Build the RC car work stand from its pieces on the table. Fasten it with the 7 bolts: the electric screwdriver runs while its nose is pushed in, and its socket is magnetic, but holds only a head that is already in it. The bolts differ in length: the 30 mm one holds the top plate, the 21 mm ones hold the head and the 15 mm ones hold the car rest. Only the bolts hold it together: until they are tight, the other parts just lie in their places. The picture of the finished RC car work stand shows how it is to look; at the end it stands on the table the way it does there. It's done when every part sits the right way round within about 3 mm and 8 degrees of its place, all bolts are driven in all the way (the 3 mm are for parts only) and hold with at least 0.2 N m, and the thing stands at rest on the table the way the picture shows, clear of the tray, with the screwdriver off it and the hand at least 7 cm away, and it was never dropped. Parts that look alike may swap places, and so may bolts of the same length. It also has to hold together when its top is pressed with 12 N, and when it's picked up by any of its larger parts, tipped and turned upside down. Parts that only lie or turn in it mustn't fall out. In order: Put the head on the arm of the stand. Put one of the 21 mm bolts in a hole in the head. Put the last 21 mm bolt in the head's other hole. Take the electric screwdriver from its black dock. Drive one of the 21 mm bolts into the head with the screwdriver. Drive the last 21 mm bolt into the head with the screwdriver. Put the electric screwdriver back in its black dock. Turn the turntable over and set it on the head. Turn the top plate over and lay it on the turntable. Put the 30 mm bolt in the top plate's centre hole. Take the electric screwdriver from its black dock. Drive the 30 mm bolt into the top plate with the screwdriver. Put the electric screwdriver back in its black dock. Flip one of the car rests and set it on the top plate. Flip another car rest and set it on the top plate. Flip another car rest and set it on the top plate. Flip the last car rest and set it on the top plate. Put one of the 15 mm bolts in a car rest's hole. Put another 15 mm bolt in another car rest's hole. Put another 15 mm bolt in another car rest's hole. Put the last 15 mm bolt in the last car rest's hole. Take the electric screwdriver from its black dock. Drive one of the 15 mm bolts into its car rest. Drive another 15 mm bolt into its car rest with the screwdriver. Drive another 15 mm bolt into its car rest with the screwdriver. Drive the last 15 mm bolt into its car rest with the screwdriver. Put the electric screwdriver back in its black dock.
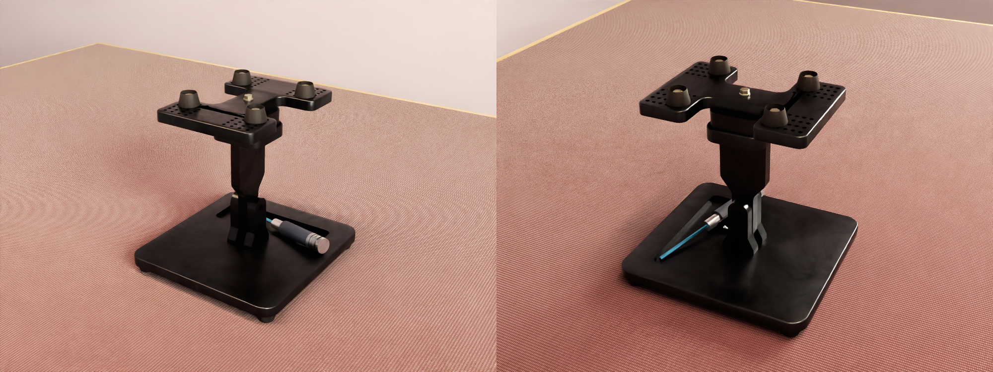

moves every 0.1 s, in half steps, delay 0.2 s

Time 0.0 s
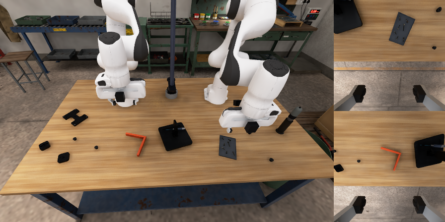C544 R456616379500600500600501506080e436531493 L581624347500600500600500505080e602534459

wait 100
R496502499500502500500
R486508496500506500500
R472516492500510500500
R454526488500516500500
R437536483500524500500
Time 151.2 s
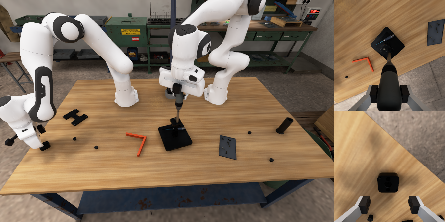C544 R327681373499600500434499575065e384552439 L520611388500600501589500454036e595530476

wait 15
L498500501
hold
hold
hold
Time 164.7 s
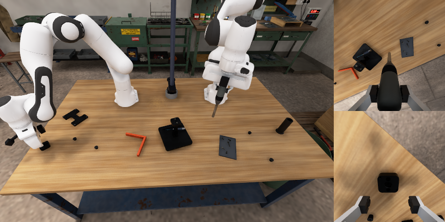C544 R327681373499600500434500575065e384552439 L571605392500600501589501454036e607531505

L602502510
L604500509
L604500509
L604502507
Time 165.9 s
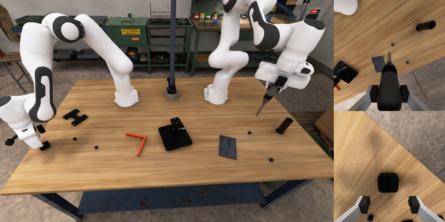C544 R327681373499600500434499575065e384552439 L636608399500600501589501454036e611533514

L604506507
L603508505
L601512506
L599516507
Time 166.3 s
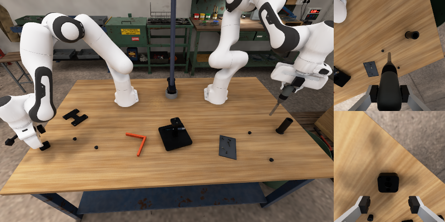C544 R327681373499600500434499575065e384552439 L657610401500600501589501454036e612532509

L599518507
L590520505
L578522505
L556518502
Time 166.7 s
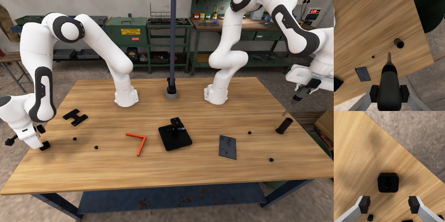C544 R327681373499600500434499575065e384552439 L678613402500600501589501454036e615530499

L534514501
L516506499
hold
hold
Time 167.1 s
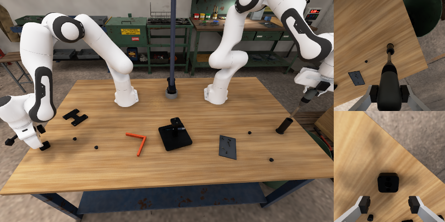C544 R327681373499600500434499575065e384552439 L690617403500600501589500455036e618530492

hold
hold
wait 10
L500504500
L500512500
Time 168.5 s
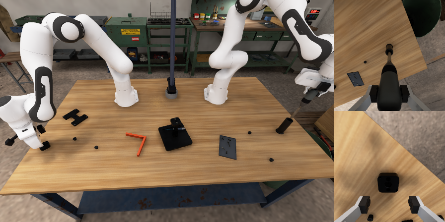C544 R327681373499600500434499575065e384552439 L691618403501600501589500455036e618530491

L500526500
L500536500
L501548502
L500554500
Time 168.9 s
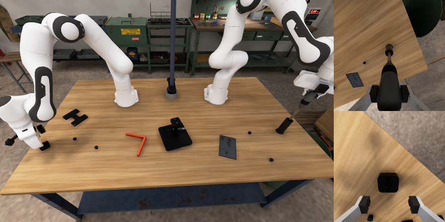C544 R327681373499600500434499575065e384552439 L691622403500600501589500455036e618530490

L498562501
L500564500
L500562500
L499556498
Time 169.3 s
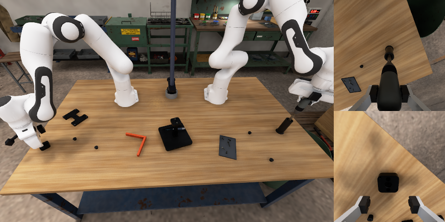C544 R327681373499600500434499575065e384552439 L691634403500600501589500455036e619530483

L499544498
L500534500
L501522502
L501514502
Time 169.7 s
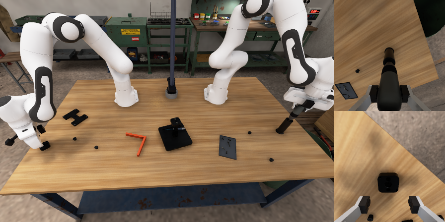C544 R327681373499600500434499575065e384552439 L691645403500600501589500455036e621531475

L500508500
L500506500500500500520
hold
hold
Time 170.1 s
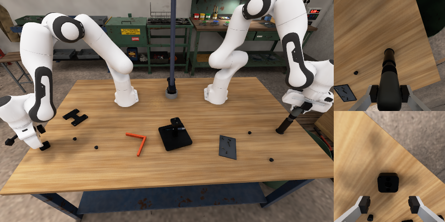C544 R327681373499600500434499575065e384552439 L691648403500600501589500455036e621531472

hold
hold
hold
hold
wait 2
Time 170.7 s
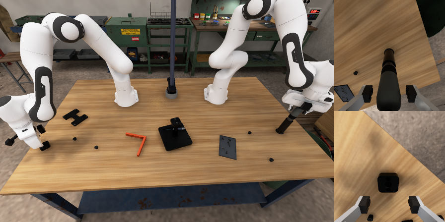C544 R327681373499600500434499575065e384552439 L691649403501600501589500455056e621532471

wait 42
R500506500
R502514499
R504530501
R504540499
R502544499
R499536498
